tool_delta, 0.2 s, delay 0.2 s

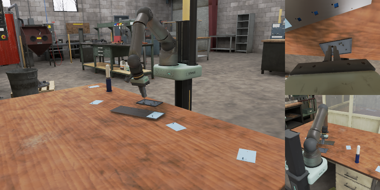R -3 379 1407, 23 96 17, -72 6 69, 5. Base. Camera 1209, -1 26 97, 100 3 0

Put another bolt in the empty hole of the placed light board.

R517470494487522444499
